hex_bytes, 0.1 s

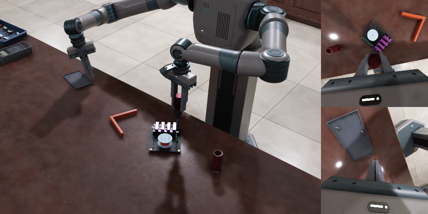R -318 1158 1808, 27 95 -15, 96 -25 15, 2. L 97 1044 1420, 0 100 0, -72 0 69, 37. Base. Camera 1217, 1 60 80, 100 -2 0

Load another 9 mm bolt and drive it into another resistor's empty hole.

7A78518237A57E68C7FFF800800800800800800C8E800800800
